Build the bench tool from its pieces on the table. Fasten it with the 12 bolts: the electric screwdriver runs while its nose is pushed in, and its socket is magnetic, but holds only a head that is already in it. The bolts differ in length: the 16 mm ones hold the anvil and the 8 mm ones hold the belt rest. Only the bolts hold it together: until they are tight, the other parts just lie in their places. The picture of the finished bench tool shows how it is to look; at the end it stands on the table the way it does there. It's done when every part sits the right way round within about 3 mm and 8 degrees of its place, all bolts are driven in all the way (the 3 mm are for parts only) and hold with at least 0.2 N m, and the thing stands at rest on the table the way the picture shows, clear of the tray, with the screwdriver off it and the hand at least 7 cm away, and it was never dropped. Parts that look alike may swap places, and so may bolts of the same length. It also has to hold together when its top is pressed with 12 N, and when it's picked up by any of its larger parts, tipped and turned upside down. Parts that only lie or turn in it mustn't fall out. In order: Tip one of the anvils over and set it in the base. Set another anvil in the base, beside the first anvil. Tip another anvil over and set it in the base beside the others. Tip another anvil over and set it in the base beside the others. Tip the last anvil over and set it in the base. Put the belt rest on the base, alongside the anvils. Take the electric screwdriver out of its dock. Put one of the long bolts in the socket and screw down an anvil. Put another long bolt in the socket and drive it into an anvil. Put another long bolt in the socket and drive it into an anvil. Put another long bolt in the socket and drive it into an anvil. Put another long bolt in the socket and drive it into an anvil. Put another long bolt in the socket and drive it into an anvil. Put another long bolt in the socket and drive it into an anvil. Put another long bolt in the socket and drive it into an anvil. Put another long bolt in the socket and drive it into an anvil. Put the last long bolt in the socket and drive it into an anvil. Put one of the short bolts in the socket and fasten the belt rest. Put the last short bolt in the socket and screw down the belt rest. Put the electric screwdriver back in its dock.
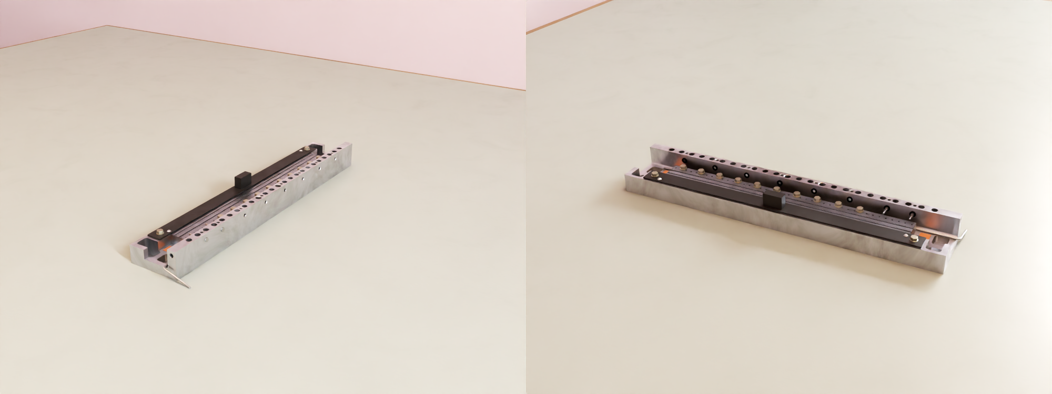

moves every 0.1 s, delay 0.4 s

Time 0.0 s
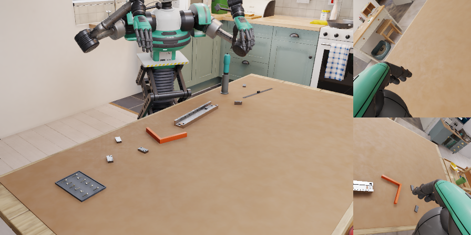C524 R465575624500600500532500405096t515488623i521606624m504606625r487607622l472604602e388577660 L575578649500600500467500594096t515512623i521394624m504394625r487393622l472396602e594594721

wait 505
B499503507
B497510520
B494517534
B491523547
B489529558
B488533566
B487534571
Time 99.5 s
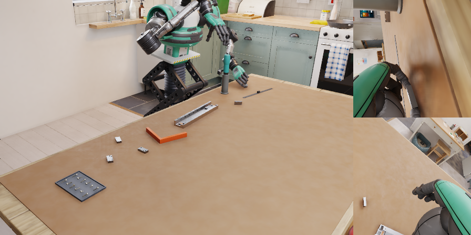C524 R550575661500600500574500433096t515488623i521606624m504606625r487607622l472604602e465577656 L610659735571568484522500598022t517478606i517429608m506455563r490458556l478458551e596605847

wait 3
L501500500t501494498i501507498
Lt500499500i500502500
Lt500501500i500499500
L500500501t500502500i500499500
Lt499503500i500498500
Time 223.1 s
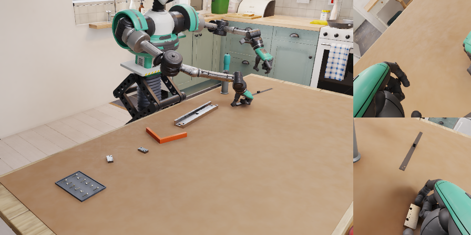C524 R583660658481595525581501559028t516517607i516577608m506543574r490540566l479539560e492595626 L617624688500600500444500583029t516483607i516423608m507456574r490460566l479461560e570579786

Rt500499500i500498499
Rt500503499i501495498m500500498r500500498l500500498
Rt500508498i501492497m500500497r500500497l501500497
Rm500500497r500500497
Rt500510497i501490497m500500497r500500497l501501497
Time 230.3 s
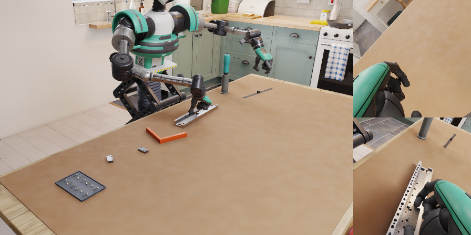C524 R521651613474595519561501579022t517521607i517571608m506545563r490543556l478542551e441592595 L617624688500600500444500583029t516483607i516423608m507456574r490460566l479461560e570579786

hold
Rt501510496
hold
hold
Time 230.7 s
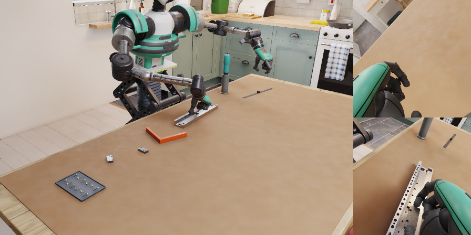C524 R521651613474595519561501579022t515522607i517571608m506545563r490543556l478542551e441592595 L617624688500600500444500583029t516483607i516423608m507456574r490460566l479461560e570579786

Rt501510497
hold
hold
hold
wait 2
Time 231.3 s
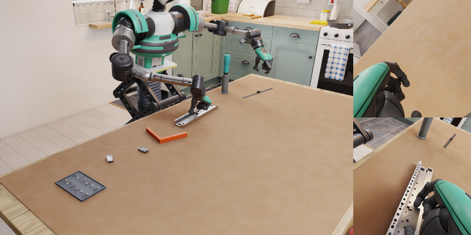C524 R521651613474595519561501579022t516522607i517572608m506545563r490543556l478542551e441592595 L617624688500600500444500583029t516483607i516423608m507456574r490460566l479461560e570579786

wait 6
R499500501501500500500
R498501502502500500500
R498501503502500500500
R499501505502501500500
R500502505502501500500
R501503502502501499500
R501504501502500499500
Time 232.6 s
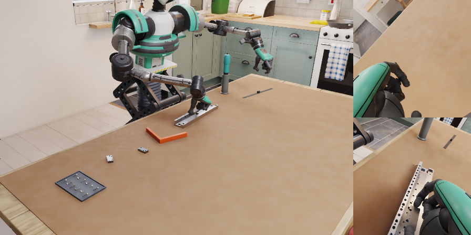C524 R521651614474594521561499579022t516522607i517572608m506545563r490543556l478542551e440592595 L617624688500600500444500583029t516483607i516423608m507456574r490460566l479461560e570579786

R500504501501500500500
R500504501
R500504500
R500503500
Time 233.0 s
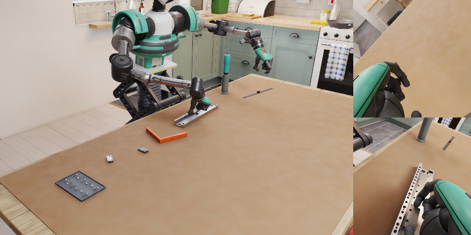C524 R521653616475594524562496578022t516522607i517572608m506545563r490543556l478542551e440593596 L617624688500600500444500583029t516483607i516423608m507456574r490460566l479461560e570579786

R500502499
R501502499
R502503500
R502503501
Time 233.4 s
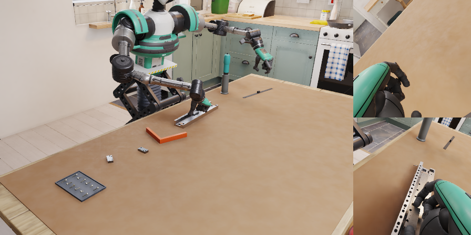C524 R521654616475594524562496578022t516522607i517572608m506545563r490543556l478542551e441594596 L617624688500600500444500583029t516483607i516423608m507456574r490460566l479461560e570579786

R501503501
R500503501
R500504501
R499504501t501510497i502489496
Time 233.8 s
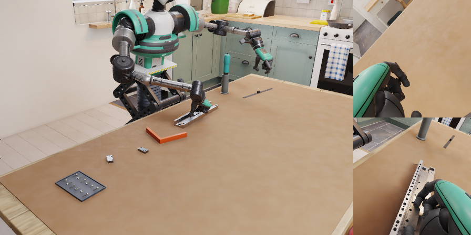C524 R522656616475594524562496578022t516521607i517571608m506545563r490543556l478542551e442595596 L617624688500600500444500583029t516483607i516423608m507456574r490460566l479461560e570579786

R500499500
hold
hold
hold
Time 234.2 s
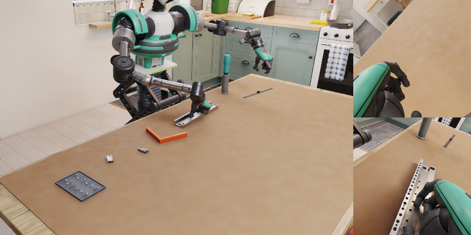C524 R522656616475594524562496578022t517521607i517571608m506545563r490543556l479542551e442595597 L617624688500600500444500583029t516483607i516423608m507456574r490460566l479461560e570579786

hold
hold
hold
hold
hold
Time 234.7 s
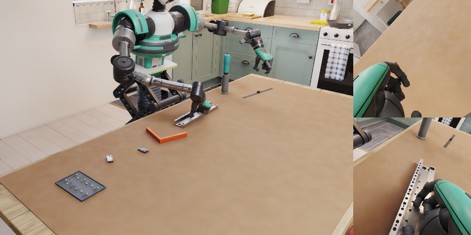C524 R522656616475594524562496578021t517521607i517570608m506545563r490543556l479542551e442595596 L617624688500600500444500583029t516483607i516423608m507456574r490460566l479461560e570579786

hold
Rt500508498i501493498
Rt500502499i500498499
Rt500499500i500501500
Rt500498500i500502500
Rt500497500i500502500
Rt500497500i500503500
Rt499496500i499505500m500499502r500499502l500499502
Rt499498500m500499506r500499505l500499504
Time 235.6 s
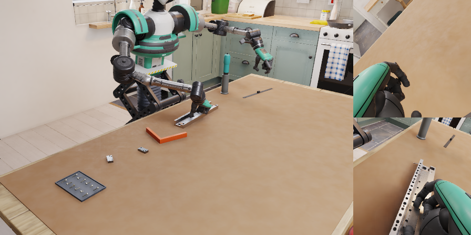C524 R522656616475594524562496578023t517520607i517572608m506545563r490543556l479542551e442595596 L617624688500600500444500583029t516483607i516423608m507456574r490460566l479461560e570579786

Rm500498507r500499505l500499505
Rm500500506r500499506l500499505
Rm500500505r500499505l500499504
Rr500499504
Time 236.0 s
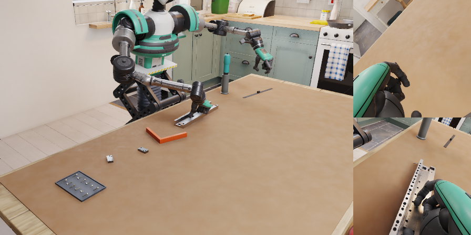C524 R522656616475594524562496578029t516516607i516576608m506543567r490542559l479541554e442595596 L617624688500600500444500583029t516483607i516423608m507456574r490460566l479461560e570579786

Ri499501500m500500502r500499502
hold
Rl500500501
hold
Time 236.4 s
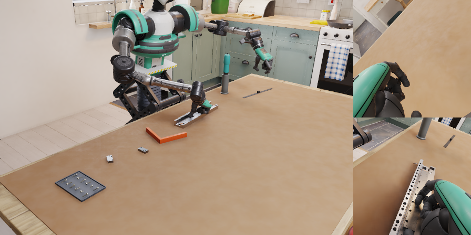C524 R522656616475594524562496578029t516516607i516577608m506543574r490540566l479539560e442595596 L617624688500600500444500583029t516483607i516423608m507456574r490460566l479461560e570579786

Ri500501499
Rm500500501
Ri500500499
Ri500499501
Ri500499501
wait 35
Ri500499499
hold
hold
Ri500501501
hold
hold
hold
hold
hold
hold
hold
hold
hold
hold
hold
hold
hold
Ri499500500
hold
hold
hold
hold
hold
hold
hold
hold
hold
hold
hold
Ri500499499
hold
hold
Ri500501501
hold
hold
hold
hold
hold
hold
hold
hold
hold
hold
hold
hold
Ri499500500
hold
hold
hold
hold
hold
hold
hold
hold
hold
Ri500499499
hold
hold
Ri500501501
hold
hold
hold
hold
hold
hold
hold
hold
hold
hold
hold
hold
Ri499500500
hold
hold
hold
hold
hold
R500497500
R500486500
R498477496500502500500
R490476487501507500500i500500499
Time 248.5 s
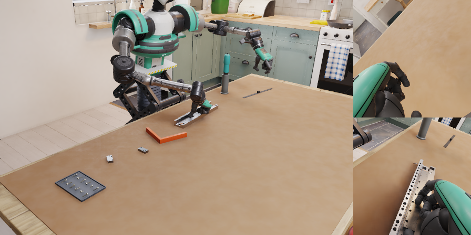C524 R522656616475594524562496578029t516516607i516577608m506543574r490540566l479539560e442595596 L617624688500600500444500583029t516483607i516423608m507456574r490460566l479461560e570579786

R482481478502513500500i500500499
R477491473502516500500i500499500
R475498471503517500500i500500501
R475501472503518500500
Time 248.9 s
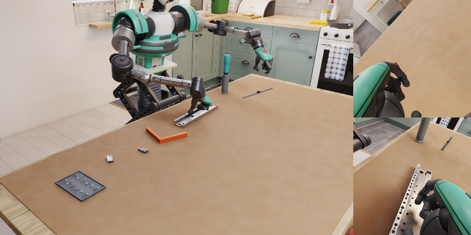C524 R519647612477594527568496574029t516516607i516577607m506543575r490540566l479539560e438592595 L617624688500600500444500583029t516483607i516423608m507456574r490460566l479461560e570579786

R474502471502518500500
R473502470502518500500e470485503
R473502470503518500500
R475502470503518500500
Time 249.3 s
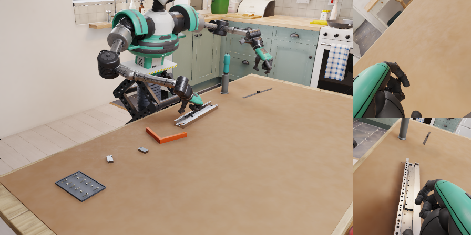C524 R509646600485592535584493553029t516516607i516577608m506543575r490540566l479539560e423588595 L617624688500600500444500583029t516483607i516423608m507456574r490460566l479461560e570579786

R475503470502518500500
R475501471502518500500
R474501472502517501500
R474501470502517500500
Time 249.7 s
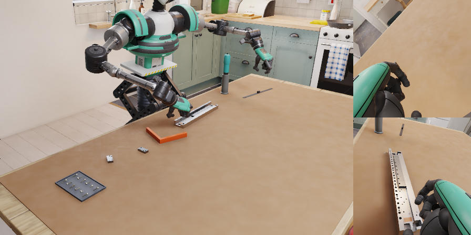C524 R498647587496591541596492528029t516516607i516577608m506543575r490540566l479539560e411582597 L617624688500600500444500583029t516483607i516423608m507456574r490460566l479461560e570579786

R474502468502518500500
R474501470502518500500
R475500472502518500500
R475500472502518500500
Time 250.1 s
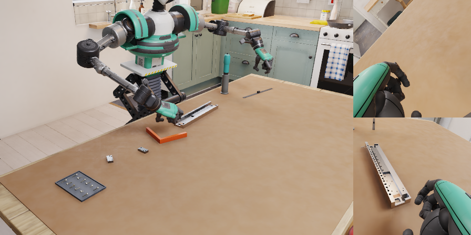C524 R487648574507590544600491502029t516516607i516577608m506543575r490540566l479539560e402577600 L617624688500600500444500583029t516483607i516423608m507456574r490460566l479461560e570579786

R474501472502518500500
R474502472502518500500
R475502472503518500500
R474501472503517500500
